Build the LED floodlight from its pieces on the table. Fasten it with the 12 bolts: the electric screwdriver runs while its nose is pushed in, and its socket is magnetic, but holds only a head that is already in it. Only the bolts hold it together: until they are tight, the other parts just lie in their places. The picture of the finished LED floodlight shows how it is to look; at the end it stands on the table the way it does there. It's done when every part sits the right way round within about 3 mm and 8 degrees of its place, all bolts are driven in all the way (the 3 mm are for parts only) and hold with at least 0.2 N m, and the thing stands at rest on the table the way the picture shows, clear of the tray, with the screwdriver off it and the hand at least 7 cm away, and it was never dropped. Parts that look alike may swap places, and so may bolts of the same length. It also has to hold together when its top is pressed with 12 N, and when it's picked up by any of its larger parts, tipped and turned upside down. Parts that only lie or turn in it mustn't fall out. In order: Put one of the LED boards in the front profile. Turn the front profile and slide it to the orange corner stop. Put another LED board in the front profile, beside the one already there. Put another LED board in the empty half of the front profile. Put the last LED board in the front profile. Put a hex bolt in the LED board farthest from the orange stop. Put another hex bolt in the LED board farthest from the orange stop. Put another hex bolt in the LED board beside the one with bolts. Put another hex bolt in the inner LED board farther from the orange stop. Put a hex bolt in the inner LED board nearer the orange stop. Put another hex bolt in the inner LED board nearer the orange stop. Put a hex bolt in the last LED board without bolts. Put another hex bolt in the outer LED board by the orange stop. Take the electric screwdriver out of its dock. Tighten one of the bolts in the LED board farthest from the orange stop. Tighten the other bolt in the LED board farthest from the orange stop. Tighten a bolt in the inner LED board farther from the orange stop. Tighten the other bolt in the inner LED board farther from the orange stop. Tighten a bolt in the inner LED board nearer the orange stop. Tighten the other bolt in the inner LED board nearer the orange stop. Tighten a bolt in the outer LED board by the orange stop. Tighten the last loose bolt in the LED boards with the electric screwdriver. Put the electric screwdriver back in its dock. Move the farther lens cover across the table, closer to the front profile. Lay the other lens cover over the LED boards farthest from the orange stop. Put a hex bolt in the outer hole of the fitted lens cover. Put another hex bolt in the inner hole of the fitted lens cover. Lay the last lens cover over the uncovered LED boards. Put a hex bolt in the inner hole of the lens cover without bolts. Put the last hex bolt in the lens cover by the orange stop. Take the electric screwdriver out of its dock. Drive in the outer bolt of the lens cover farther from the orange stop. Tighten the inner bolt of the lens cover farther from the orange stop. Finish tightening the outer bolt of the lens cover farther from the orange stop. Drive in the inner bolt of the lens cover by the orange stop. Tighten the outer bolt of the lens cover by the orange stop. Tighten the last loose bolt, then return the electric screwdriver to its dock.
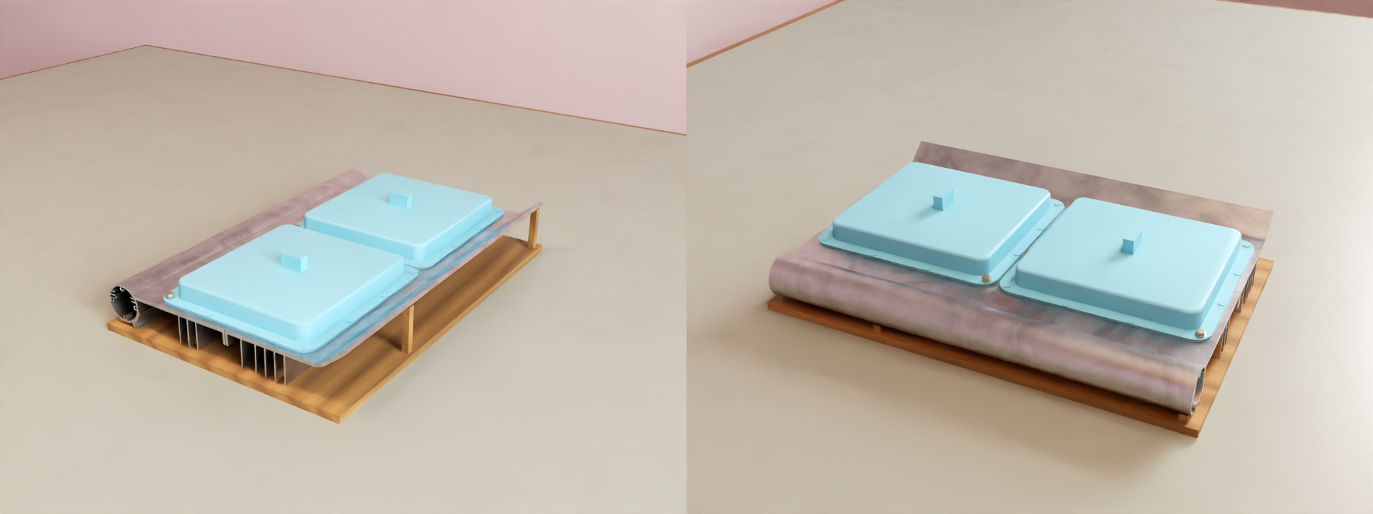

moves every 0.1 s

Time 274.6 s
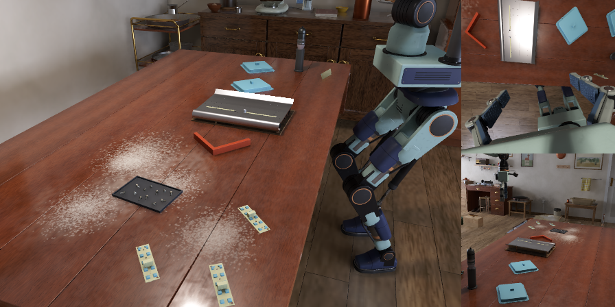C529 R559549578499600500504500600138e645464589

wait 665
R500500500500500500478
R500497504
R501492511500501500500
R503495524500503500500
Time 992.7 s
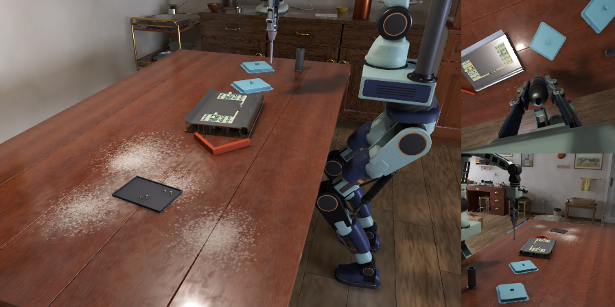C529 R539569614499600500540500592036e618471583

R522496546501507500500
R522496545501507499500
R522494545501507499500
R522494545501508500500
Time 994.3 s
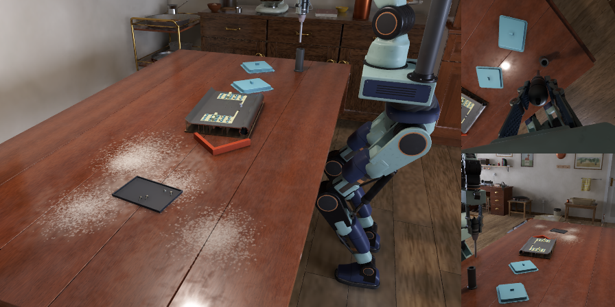C529 R583567693500600500578500563036e610480611

R511512523501504500500
R506511512
R502506505
R501500501
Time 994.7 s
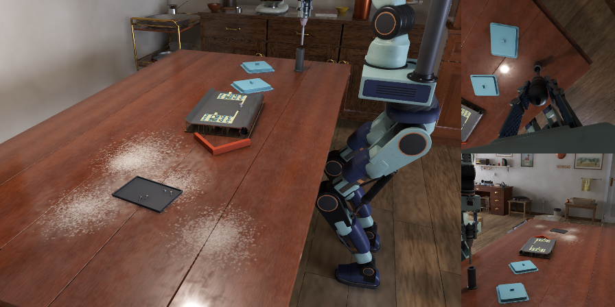C529 R586572699500600501580500560036e608483616

hold
hold
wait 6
R500500500
R500507500
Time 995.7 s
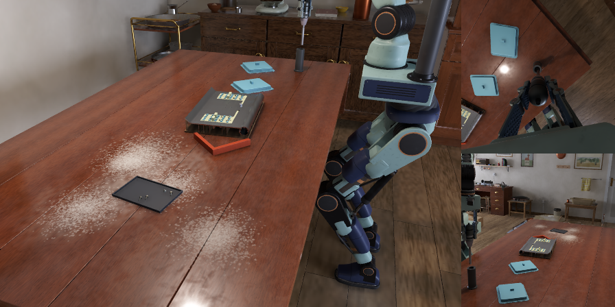C529 R586572699500600501580499560036e608483616

R499517499
R499528499
R499535500500500501500
R500537501
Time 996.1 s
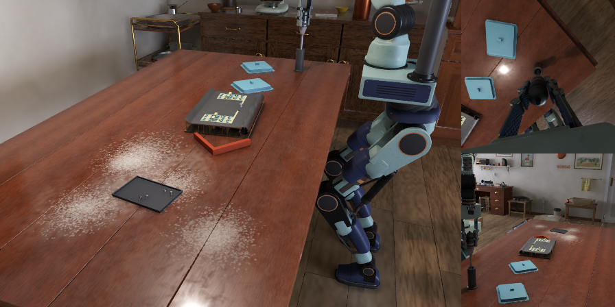C529 R586584699499600501580500560036e607485618

R500537501e489510509
R499531500
R499524499
R501516499
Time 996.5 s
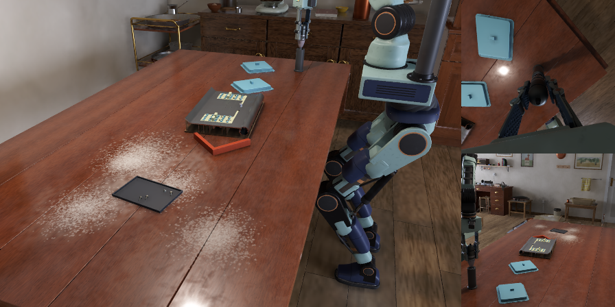C529 R585598700499600501580500560036e603489622

R501510499
R500504500
hold
hold
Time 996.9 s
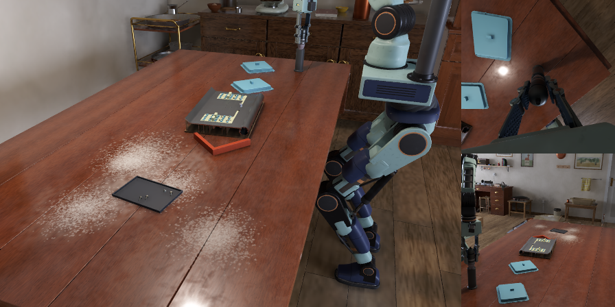C529 R585601699499600501580500560036e603490623

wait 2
R500499500
R500500500
R500501500
R500501500
R500501499
